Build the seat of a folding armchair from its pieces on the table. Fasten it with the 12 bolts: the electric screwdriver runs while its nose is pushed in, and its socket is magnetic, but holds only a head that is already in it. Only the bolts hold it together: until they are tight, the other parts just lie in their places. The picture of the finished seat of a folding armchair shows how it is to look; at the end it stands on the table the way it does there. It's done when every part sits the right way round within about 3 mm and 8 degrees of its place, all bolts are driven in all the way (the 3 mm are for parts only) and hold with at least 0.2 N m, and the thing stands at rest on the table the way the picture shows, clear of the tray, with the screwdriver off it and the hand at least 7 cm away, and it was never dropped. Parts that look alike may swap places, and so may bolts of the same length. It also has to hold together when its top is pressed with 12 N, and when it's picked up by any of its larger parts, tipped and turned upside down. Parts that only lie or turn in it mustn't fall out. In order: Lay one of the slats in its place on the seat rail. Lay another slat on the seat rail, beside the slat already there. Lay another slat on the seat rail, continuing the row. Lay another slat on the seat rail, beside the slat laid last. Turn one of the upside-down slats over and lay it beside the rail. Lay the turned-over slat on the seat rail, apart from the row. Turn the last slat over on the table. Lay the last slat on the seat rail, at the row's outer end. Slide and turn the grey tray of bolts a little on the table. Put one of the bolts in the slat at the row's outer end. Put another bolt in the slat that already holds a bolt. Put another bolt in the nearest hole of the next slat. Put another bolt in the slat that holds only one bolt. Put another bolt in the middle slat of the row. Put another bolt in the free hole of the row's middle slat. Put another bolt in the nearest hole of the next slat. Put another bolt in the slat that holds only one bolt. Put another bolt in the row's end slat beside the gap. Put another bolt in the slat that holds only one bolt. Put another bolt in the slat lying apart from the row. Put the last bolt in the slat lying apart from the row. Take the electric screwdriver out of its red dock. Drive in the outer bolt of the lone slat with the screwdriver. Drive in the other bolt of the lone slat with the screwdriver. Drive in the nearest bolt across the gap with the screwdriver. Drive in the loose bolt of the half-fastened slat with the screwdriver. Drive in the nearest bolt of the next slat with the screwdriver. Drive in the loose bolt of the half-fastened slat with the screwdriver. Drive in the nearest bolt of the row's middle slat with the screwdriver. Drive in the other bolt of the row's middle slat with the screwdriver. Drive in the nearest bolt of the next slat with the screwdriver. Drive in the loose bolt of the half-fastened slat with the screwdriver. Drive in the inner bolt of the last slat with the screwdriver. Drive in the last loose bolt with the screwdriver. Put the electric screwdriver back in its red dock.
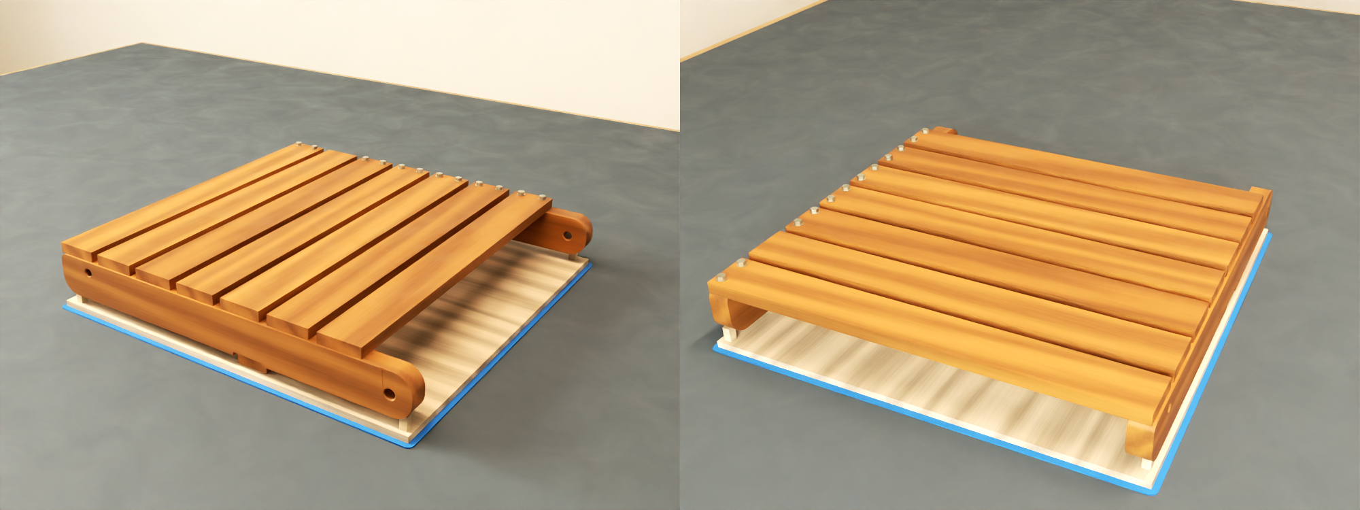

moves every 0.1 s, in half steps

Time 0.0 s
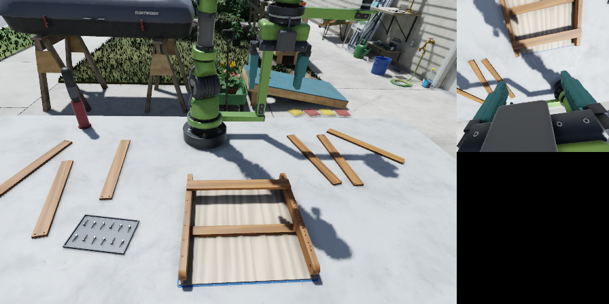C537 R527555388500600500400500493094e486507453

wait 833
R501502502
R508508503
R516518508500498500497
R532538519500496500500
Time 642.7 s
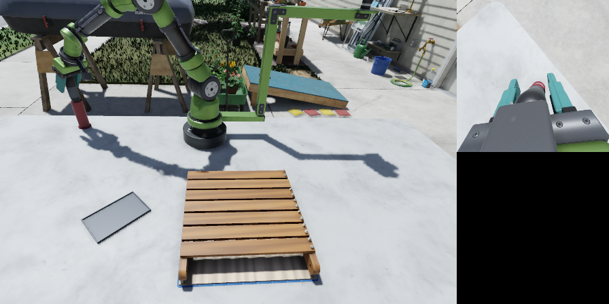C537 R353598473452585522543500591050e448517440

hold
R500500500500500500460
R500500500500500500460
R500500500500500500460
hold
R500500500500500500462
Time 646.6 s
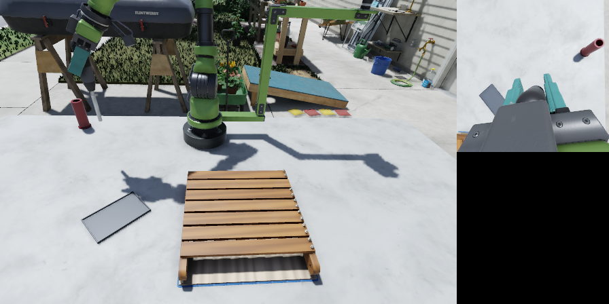C537 R402560414449585484471500596038e479510484

R597494436499458498500
R598494439500458500500
R600494443500456500500
R601496447500456500500
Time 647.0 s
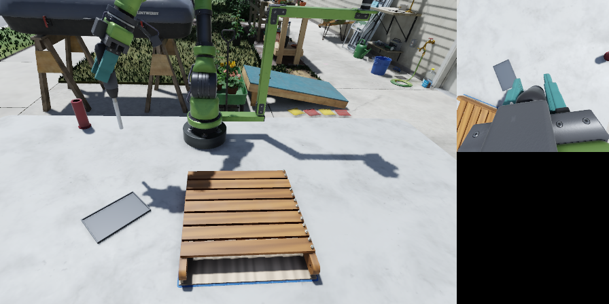C537 R423559402456584469443500582038e478513491

R601496451499456498500
R603496455501456497500e475508513
R606496458502456499500
R610498463500456500500
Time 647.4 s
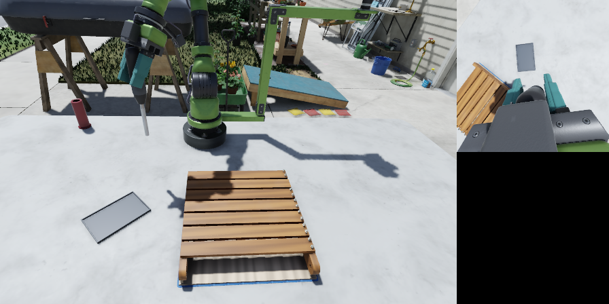C537 R445559392468585458420500560038e474514494

R612500466500456500500
R613500470500456500500
R612502473500456500500
R614502476499456498500e473496483
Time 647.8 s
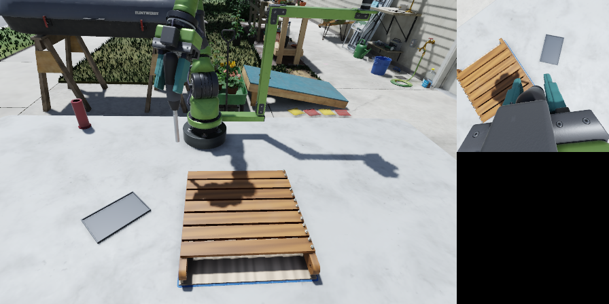C537 R469559386483585449405500531038e470514493

R615504480499456498500
R616504486500456500500
R613504490500456500500
R612504492502454499500
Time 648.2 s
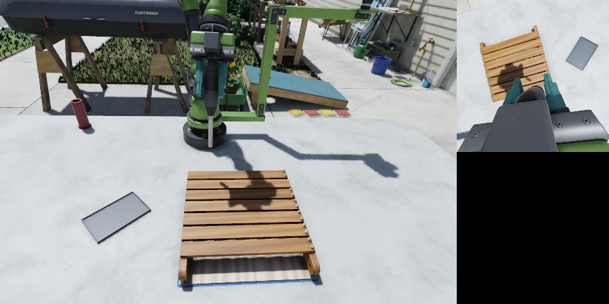C537 R494560383500585447400500499038e466513487

R613506496502454499500
R616508501499456498500
R615508506499458498500
R616512512500458500500
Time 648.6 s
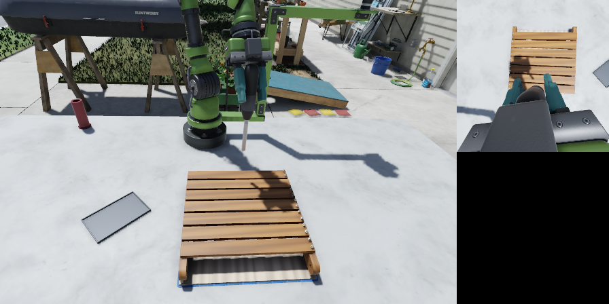C537 R518562384517585450405500468038e466510479

R615516517500460500500
R613522522499464498500
R607528527499470498500
R593540526500482500500
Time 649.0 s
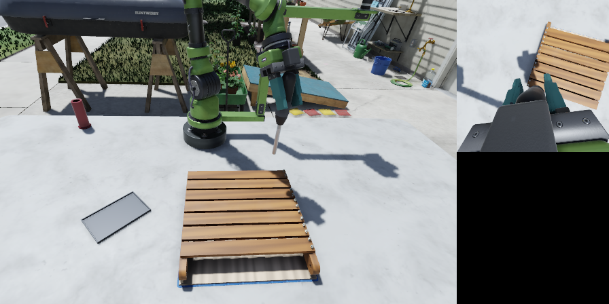C537 R541568389529585455416500446038e471508471

R577548522500492500500
R545554514
R519554505
R504546498
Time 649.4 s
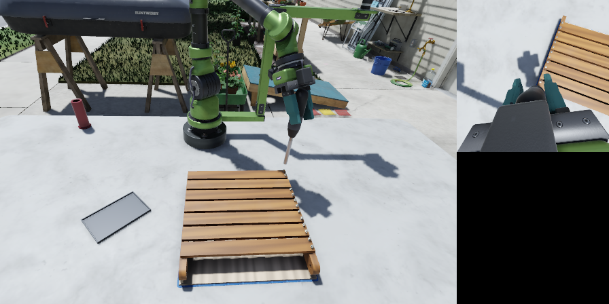C537 R550579392529585455417500444038e477507466

R499530498
R499514498
hold
hold
hold
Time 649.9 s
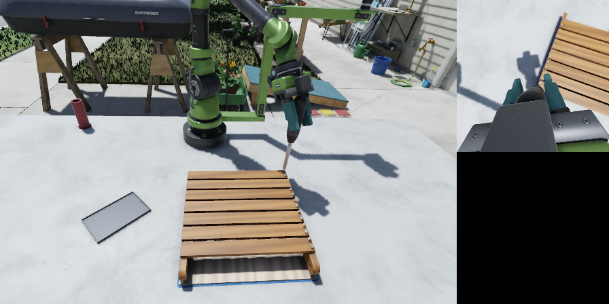C537 R550582391529585456417500445038e478507465

R498498501500498500500
hold
hold
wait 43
R502500499
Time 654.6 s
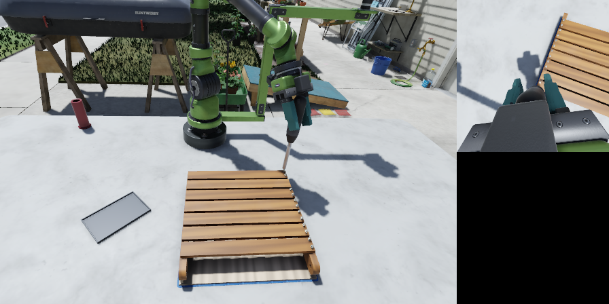C537 R550582391530585456417500444038e478507465

hold
R502502499
R500504500
R500508500
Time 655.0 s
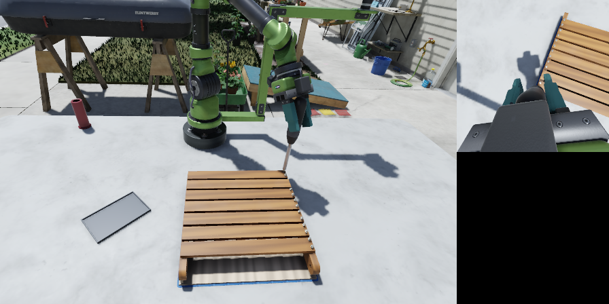C537 R550584391530585456417500444038e478507464

R500512500
R500516500
R498518501
R497516499
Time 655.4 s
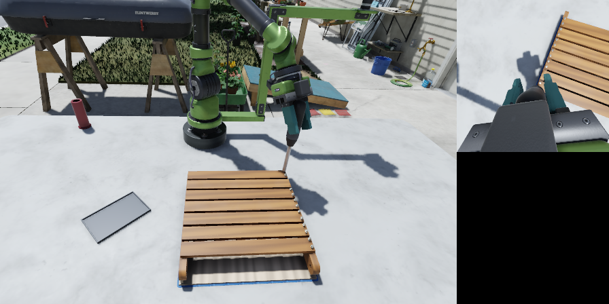C537 R550585391530585456417500444038e479506464

hold
hold
R500510500
hold
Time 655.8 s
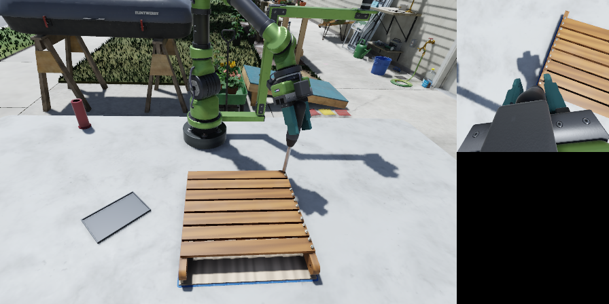C537 R550585391530585456417500444038e479506464

hold
hold
R498510501
hold
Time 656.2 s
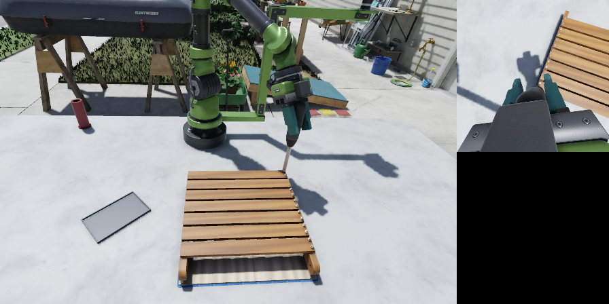C537 R550586391530585456417500444038e479506463

hold
hold
hold
hold
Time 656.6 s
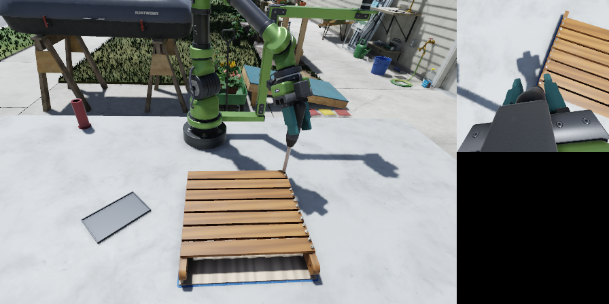C537 R550586391530585456417500444038e479506464

hold
hold
hold
R498510501
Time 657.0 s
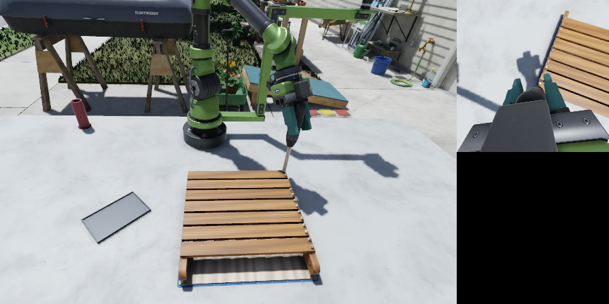C537 R550586391530585456417500444038e479506464

hold
hold
hold
R498510501
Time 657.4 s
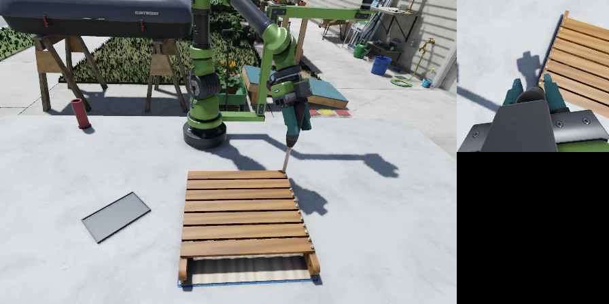C537 R550586391530585456417500444038e479506464

hold
R497510499
hold
R499510498
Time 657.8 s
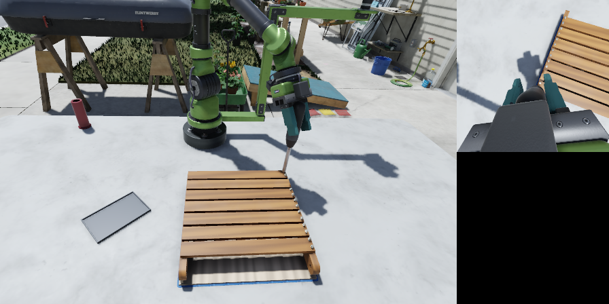C537 R550586391530585456417500444038e479506463

hold
R498510501
hold
hold
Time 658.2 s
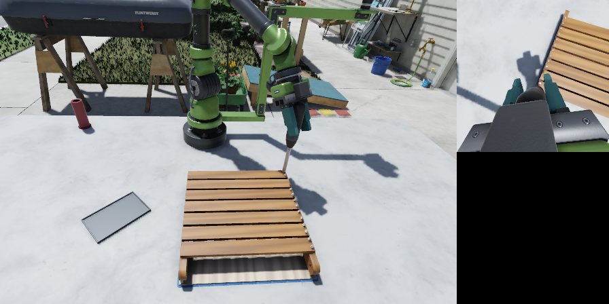C537 R550586391530585456417500444038e479506463

hold
hold
R500510500
hold
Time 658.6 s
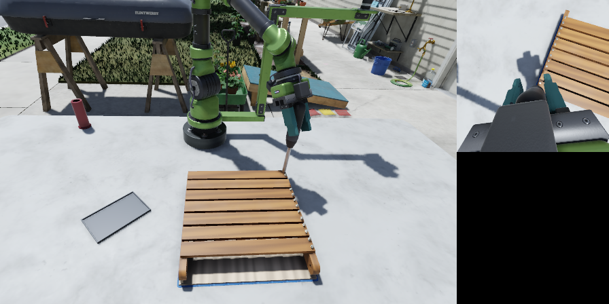C537 R550586391530585456417500444038e479506463

R498510501
R498510501
hold
hold
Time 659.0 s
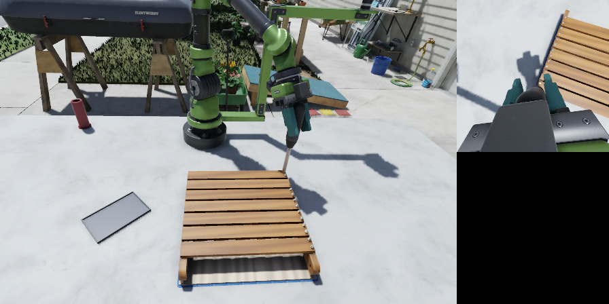C537 R550587391530585456417500444038e479506463

hold
R497510499
hold
hold
